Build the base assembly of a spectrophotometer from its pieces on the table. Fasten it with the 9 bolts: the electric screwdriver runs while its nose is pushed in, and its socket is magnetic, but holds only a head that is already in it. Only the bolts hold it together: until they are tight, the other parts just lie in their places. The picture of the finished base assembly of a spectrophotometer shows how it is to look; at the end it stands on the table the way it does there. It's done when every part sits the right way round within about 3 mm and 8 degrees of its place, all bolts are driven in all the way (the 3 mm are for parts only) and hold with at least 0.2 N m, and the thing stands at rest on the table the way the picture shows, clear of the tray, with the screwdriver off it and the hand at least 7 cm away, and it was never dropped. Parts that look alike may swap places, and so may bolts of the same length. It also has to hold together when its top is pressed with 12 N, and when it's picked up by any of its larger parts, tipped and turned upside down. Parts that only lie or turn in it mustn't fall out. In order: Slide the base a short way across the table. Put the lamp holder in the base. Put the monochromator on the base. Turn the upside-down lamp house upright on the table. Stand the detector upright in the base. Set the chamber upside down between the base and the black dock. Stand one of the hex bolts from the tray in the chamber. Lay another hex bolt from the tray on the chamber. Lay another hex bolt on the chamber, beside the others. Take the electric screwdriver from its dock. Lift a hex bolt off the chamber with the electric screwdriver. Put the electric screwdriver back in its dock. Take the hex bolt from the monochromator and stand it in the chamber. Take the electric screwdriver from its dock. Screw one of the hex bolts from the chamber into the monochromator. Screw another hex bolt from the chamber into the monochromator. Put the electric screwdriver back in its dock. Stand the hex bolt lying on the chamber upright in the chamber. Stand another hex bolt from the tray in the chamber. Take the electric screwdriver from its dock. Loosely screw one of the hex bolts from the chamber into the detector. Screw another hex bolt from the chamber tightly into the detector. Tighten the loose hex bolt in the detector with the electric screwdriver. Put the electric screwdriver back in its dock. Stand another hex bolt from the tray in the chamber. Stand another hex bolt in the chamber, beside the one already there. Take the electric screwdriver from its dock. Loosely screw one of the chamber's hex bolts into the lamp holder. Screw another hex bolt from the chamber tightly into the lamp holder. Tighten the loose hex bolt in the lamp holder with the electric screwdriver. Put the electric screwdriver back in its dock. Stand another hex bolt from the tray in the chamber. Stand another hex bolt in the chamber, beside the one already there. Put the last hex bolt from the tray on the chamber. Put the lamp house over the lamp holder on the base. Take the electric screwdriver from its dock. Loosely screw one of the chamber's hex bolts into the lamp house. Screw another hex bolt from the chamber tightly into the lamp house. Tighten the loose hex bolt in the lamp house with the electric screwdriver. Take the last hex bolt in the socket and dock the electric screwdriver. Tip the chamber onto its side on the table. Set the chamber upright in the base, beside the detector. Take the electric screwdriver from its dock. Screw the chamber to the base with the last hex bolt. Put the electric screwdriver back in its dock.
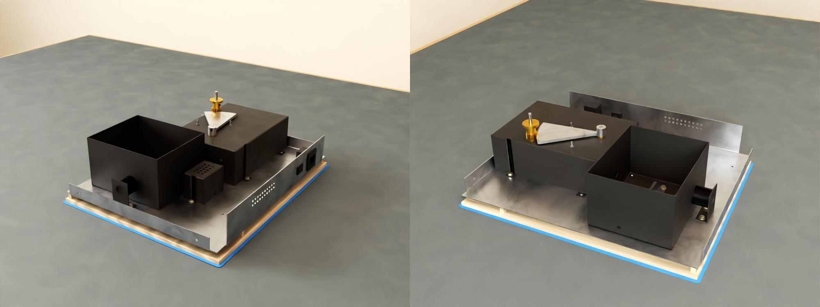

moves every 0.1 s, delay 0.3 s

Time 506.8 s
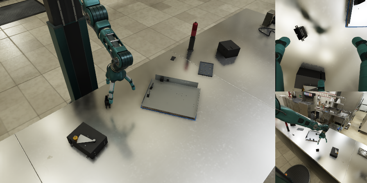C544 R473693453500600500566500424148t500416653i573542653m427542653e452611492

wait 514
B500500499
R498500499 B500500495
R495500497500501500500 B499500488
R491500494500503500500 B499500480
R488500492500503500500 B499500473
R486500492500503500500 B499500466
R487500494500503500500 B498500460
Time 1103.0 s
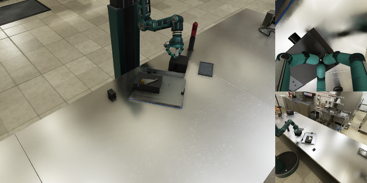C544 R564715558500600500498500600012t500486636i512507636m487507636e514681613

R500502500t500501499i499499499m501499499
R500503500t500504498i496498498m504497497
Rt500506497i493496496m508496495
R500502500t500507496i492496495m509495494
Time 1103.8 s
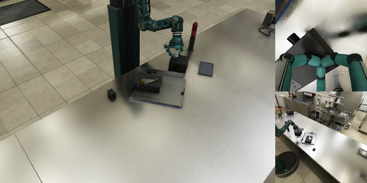C544 R564717558500600500498500600001t500491634i508504633m492505633e514681614

Rm497502503
Rt500501500i502501502m498501502
Rt500504498i498499499m502499499
Rt500507496i493496496m509495494
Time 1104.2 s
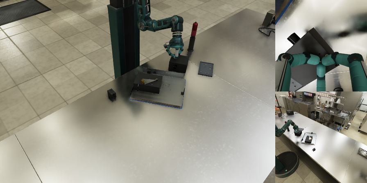C544 R564716558500600500498500600006t500487637i510505635m491505635e514681614

Rt500509494i490494493m512493491
R500501499
Rt500508495i489494493m512493491
hold
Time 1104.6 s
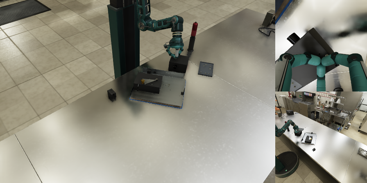C544 R564716559500600500498500600002t500491635i508505634m492505635e514681614

Ri489494492
Rm512493490
Rt500507494
hold
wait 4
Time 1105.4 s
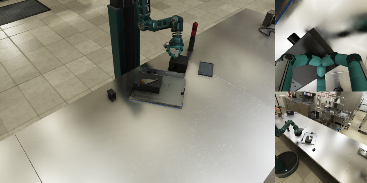C544 R564716558500600500498500600001t500491635i508505634m492505636e514681614

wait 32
Rt500507495
R500501500
R500497500
R500491499
R500484499500502499500t500508494i489494492m511493491
R500480499501506496500t500508495
R501485499503515491500
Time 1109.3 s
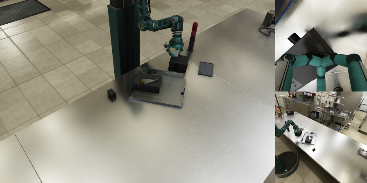C544 R564715558500600500498500600000t500493634i507504634m494504634e514681613

R500505500499498502500
hold
Rm511493491
hold
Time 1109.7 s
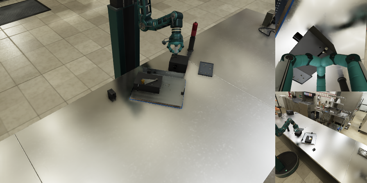C544 R564710558504600501504499600000t500493635i506504634m494504635e515681612

hold
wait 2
Rt500508494
hold
hold
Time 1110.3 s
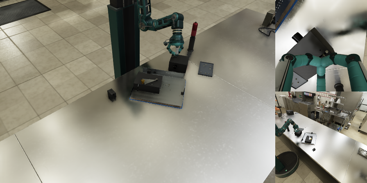C544 R564712558501600500500500600000t500493635i506504634m494504635e515681613

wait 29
R500496500t500506495i491495493m509495492
R500489500t500500498i498499497m502499497
R500489500t500493501i505503501m494503501
R500494500t500491502i508504502m492505502
Ri507504503
hold
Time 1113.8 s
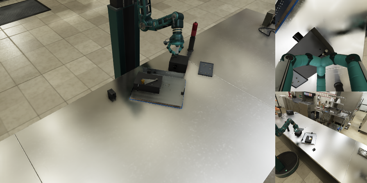C544 R564709558501600500500500600000t500492634i507504634m493504634e516681612

hold
hold
hold
hold
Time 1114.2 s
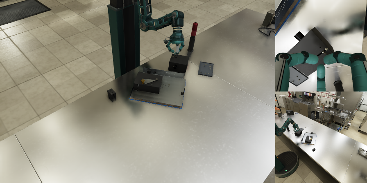C544 R564708558501600500500500600016t500484637i514508636m486508637e516681612

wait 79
R502500499500499500500
R509501496501497500500
R518501492501494500500
R527502488500492501500
R535503485500490501500
R540504484500488501500
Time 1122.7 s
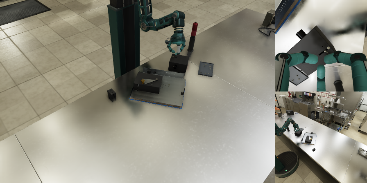C544 R567708556501600501495499600016t500484637i514508636m486508637e519680609

R542504483500487501500
R542506483500486501500
R542509482500486500500
R541512482500487499500
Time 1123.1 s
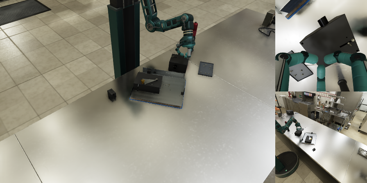C544 R584710549498600501478498598016t500484637i514508636m486508637e531676602

R540515482500487499500
R540517482499487499500
R539517483499487498500
R535517485500488498500
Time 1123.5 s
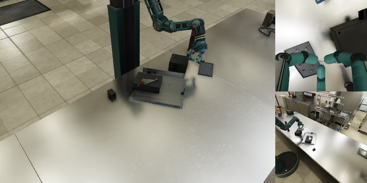C544 R601715541497600502459497591016t500484637i514508636m486508637e543670594

R530516487500490498500
R523512489499492498500
R516508492499494498500
R508504496
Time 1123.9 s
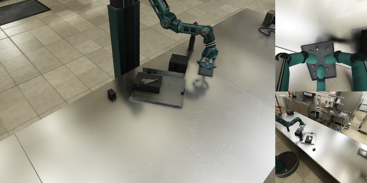C544 R616722534498600502444497583016t500484637i514508636m486508637e554661586

hold
hold
hold
hold
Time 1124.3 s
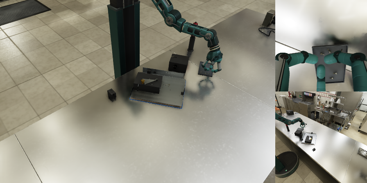C544 R621725532499600501439499580016t500484637i514508636m486508637e557657583

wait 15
R500501500t500502500i499499500m502499500
R500505500t500502499i498499499m502499499
R500510500500501500500t500503499i496498498m504498498
R500513500t500503499
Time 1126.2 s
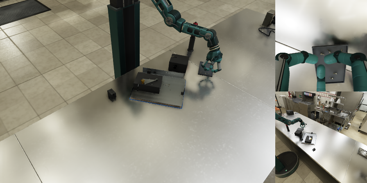C544 R621725532500600501440499580016t500484637i514508636m486508637e557657583

R501514501500501499500t500500501i500500501m500500501
R501512500t500499501
R500509500
R499506500
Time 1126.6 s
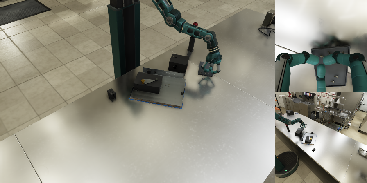C544 R621729532500600501440499580009t500487636i511506635m489506635e558656583

R500505500
R500503500
R500501500
hold
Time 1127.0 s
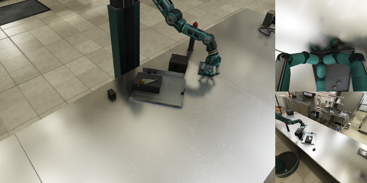C544 R621733532500600501441500581011t500486637i512507637m488507637e559655582

Rt500502500i499499500m502499500
Rt500501499i499499499m501499499
Rt500503499i496498498m504498498
Rt500502499
Rt500502499m503498498
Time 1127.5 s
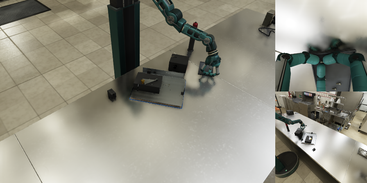C544 R621733532500600501441500581009t500487636i511506636m489506637e559655582

Ri498499499
Rt500501500m502499499
Rt500501500
hold
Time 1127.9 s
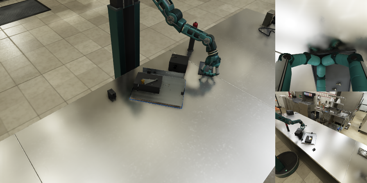C544 R621733532500600501441500581004t500489635i509505635m491505635e559655582

hold
hold
hold
hold
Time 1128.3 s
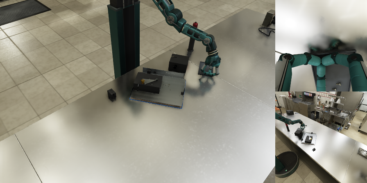C544 R621733532500600501441500581004t500490635i509505635m491505635e559655582

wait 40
R500500501
R500500503
R501500504
R501500504
R500500505
R500500505
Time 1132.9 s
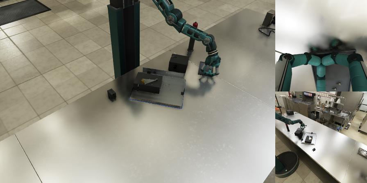C544 R621733533500600501441500581004t500490635i509505635m491505635e558655583

R500500505
R500500504
R500501504
R500500504
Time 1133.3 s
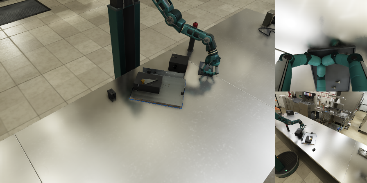C544 R621733535500600501441500581004t500490635i509505635m491505635e558657584

R500500505
R500500505
R501500504
R501500504
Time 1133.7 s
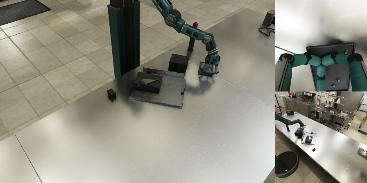C544 R621733537500600501441500581004t500490635i509505635m491505635e557658586

R500501503t500499500i499499499m501499499
R499502501t500497501i501501500m499501500
Rt500496501i503502501m497502501
R500501500t500497501
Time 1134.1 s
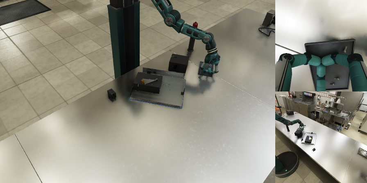C544 R621734538500600501441500581004t500490635i509505635m491505635e557659587

Rt500497501m497502501
Rt500498501i502501501
Rm498501501
Rt500498502m498501502
